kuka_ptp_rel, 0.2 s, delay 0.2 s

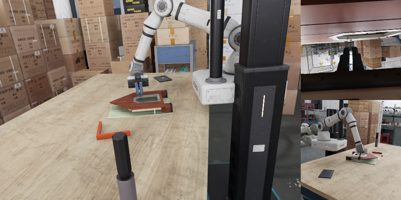R joints -69 60 93 54 81 23, 62 498 76, -91 -12 -40, 14 -99 -1, 6. Torso joints 503. Base. Camera -1004 390 427, 94 5 -34, 2 -100 -8

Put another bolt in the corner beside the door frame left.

PTP_REL {A1 -1.23, A2 0.56, A3 -0.74, A4 1.03, A5 -0.36, A6 0.45}
GRIP(3.8)
